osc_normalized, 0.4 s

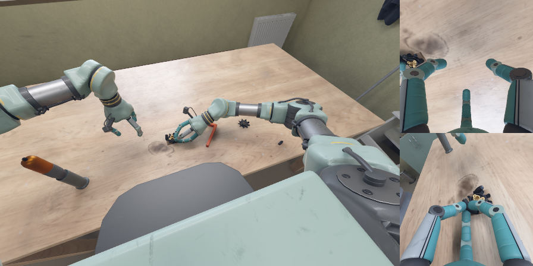R 456 -45 795, -4 87 -49, 63 -35 -69, 7, tips 0 -9 145, 11 6 145, -11 6 146. L 528 133 858, -1 0 -100, -16 99 0, 83, tips 0 50 147, 43 -25 146, -43 -25 146. Base. Camera 95 -24 1336, 54 -19 -82, -33 -94 0

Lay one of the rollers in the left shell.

[0.008, -0.005, -0.011, 0.000, 0.000, 0.000, 1.00, 0.000, 0.000, 0.000, 0.000, 0.000, 0.000, 0.000, 0.000, 0.000, 0.000, 0.000, 0.000, 0.000, 0.000, 0.000, -0.18, 0.000, 0.000, 0.000, 0.000, 0.000, 0.000, 0.000, 0.000, 0.000, 0.000, 0.000, 0.000]
